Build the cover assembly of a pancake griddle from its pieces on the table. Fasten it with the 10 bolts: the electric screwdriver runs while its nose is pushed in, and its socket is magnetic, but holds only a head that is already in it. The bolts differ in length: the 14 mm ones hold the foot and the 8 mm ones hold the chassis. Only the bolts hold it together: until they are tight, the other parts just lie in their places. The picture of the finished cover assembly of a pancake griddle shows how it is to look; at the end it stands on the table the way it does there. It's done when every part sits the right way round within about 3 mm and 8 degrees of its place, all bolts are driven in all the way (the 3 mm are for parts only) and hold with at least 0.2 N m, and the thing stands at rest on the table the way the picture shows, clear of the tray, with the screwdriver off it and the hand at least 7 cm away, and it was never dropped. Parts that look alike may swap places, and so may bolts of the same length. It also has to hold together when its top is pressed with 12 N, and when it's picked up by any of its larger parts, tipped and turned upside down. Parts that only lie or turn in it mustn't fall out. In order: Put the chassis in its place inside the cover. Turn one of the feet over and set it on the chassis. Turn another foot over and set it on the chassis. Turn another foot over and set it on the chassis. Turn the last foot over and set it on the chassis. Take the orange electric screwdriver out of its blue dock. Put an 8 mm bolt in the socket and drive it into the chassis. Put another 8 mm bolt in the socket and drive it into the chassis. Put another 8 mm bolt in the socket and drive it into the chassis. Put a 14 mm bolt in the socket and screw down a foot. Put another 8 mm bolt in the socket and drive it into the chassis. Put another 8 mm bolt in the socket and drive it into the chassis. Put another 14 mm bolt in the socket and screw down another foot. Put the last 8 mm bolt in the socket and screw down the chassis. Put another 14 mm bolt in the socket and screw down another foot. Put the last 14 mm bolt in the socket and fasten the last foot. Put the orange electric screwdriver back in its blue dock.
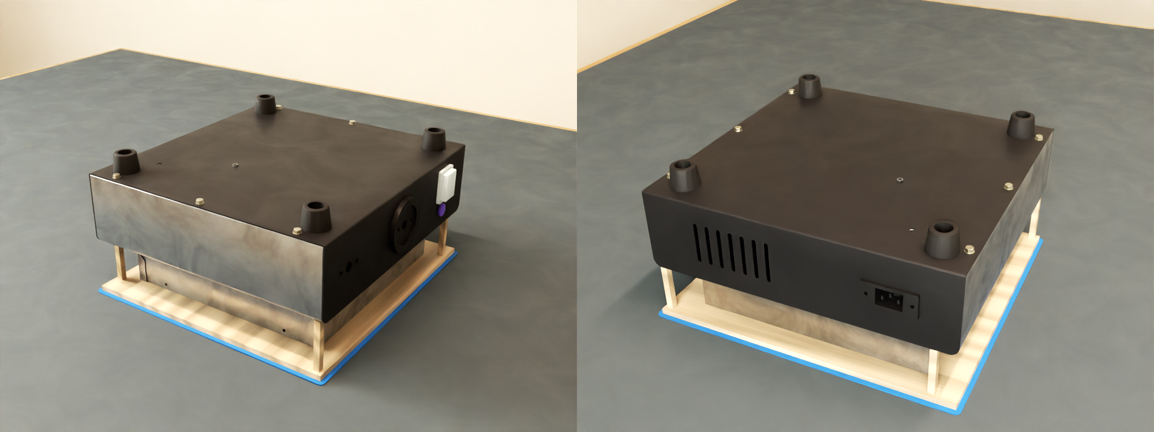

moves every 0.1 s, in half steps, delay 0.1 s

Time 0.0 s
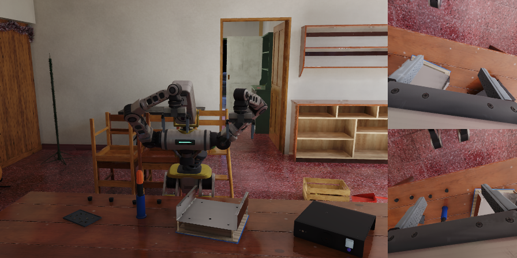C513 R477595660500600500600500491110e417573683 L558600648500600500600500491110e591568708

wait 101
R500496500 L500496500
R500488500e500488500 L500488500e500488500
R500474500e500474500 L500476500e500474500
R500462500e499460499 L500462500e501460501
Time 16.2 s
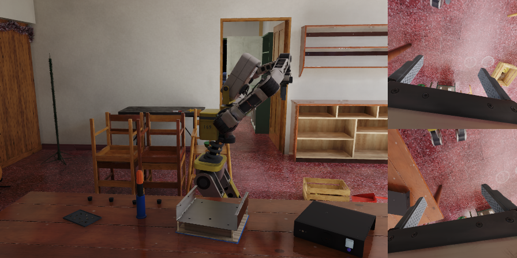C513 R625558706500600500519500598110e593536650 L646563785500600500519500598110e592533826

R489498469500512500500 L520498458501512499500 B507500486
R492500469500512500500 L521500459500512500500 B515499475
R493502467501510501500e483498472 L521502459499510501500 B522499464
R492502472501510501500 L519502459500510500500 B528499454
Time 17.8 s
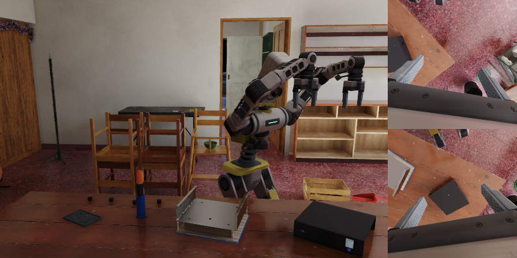C513 R628558621500600500587500550110e568537598 L701563657500600500586500550110e687527725

R516500507500494500500 L507500521499494499500 B530499450
R518500510500492500500 L510500527499492499500 B524499459
R520498511500492500500 L511500531500492500500 B518500469
R521498510500492500500 L513500535500492500500 B511500480
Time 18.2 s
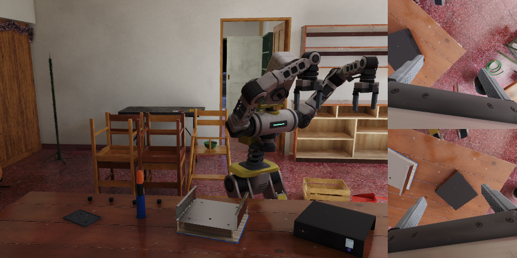C513 R626558606500600500591500540110e563537592 L703563635500600500591500541110e698528703

R525500511500490500500 L515498538500490500500 B505500492
R525500514499490499500 L515498538500490500500
R521498510499492499500 L511498531500492500500
R513500504 L507500518
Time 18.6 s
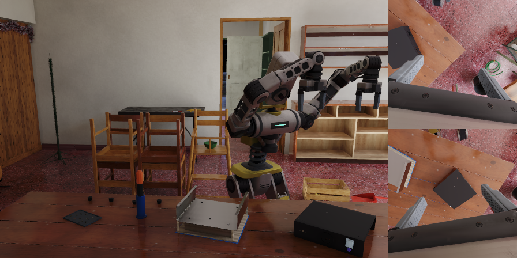C513 R629558604500600500590500543110e567536592 L706563634500600500590500543110e702530703

R504500501500498500500 L504502507500498500500
R501500501
hold
hold
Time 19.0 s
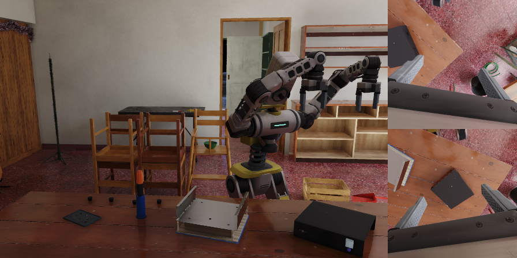C513 R631557604500600500589500545110e568536592 L707563637500600500589500545110e702530705

L501498501
hold
L500500500
hold
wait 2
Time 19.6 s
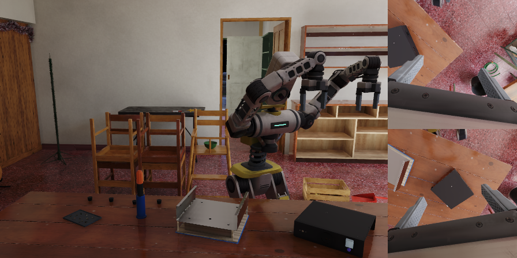C513 R631557604500600500589500545110e569536592 L707563637500600500589500545110e702530705

L500498497496498499500
L503496492492498497500
L504494487489496494500
L506492483484494493500
L507488479477494491500
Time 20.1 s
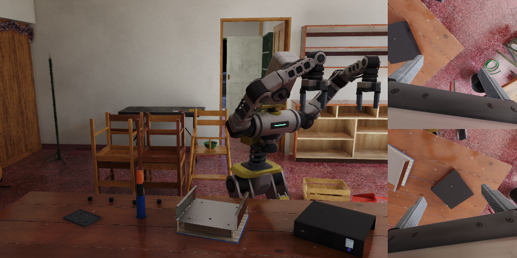C513 R631557605500600500589500545110e568536592 L707562635503600495588500547110e702531706

L510480473472492491500
L509474469468492490500
L507468465463492489500
L507458462456490487500
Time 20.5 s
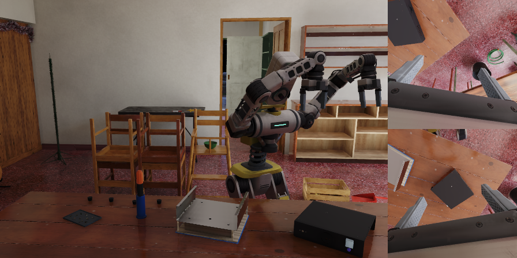C513 R631557605500600500589500545110e568536592 L709558630510597476586504551110e702531710

L507446462452490488500
L507436462446492488500
L510428465442492487500
L517422472439492487500
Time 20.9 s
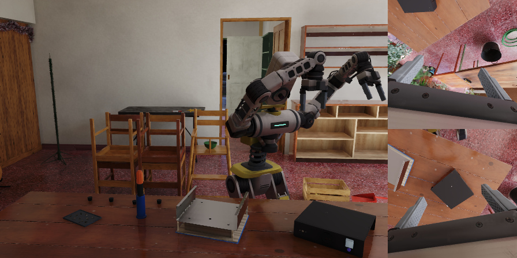C513 R631557604500600500589500545110e568536592 L711547621521581446583515554110e702533716

L527418482436492484500
L540422489438490483500
L547434499442490481500
L547450504449492480500e518550535
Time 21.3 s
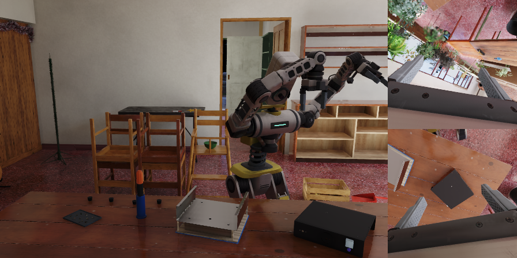C513 R631557605500600500589500545110e568536592 L716530617533546418582529549110e705540725

L541462507453498479500e518550533
L528468506456502476500e518552527
L513472504458508474500e521556521
L499474504461512474500e521560516
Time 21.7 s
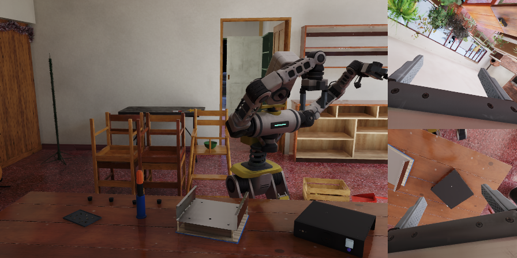C513 R631557605500600500589500545110e568536592 L725521618539509408586532540110e709551731

L490472507461516472500e523562509
L489466511461520469500e525566503
L490462516459522464500e525570494
L490464518461522460500e527572485
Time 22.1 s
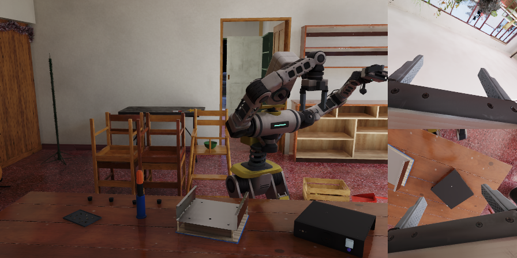C513 R631557604500600500589500545110e568536592 L724516619528479407594524523110e714564734

L486474517463520457500
L476486510469520455500
L465508498475522452500e523560461
L451526487482524448500e523558452
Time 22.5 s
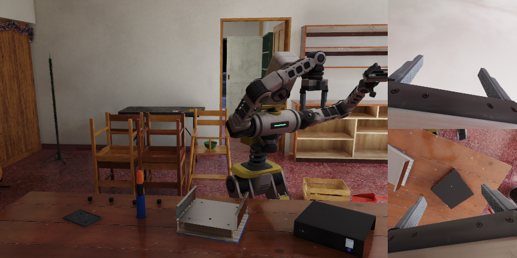C513 R631557605500600500589500545110e569536592 L720509623499447415600494502110e719579729

Re500500500 L436548473489524446500
L427562463495524443500
L417578456499526442500e516536434
L414590453506528441500e513530431
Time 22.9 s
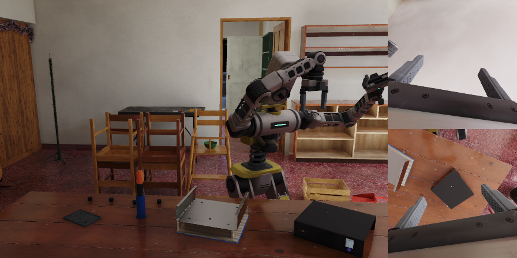C513 R631558604500600500589500545110e568536592 L707518618462447424589456487110e724590717

L414604447512526441500
L415610446514524438500e506514426
L420616450517524438500
L430622452520522438500e500502426
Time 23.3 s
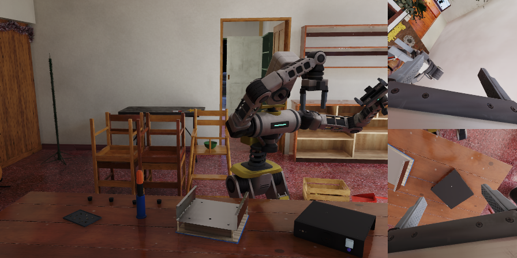C513 R631557605500600500589500545110e568536592 L688539607430476433557424468110e726595702

L441622457522520436500
L454618462523518438500e496492431
L465610467524514439500
L478604472523512441500e490484439
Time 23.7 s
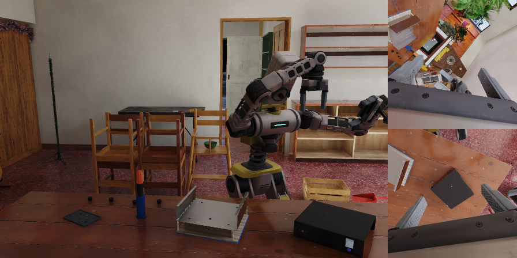C513 R631558604500600500589500545110e568536592 L675565597419521445512414450110e726595687

L490592476521508442500
L500584480521506445500e488482448
L509570483520504449500
L514558486517502452500
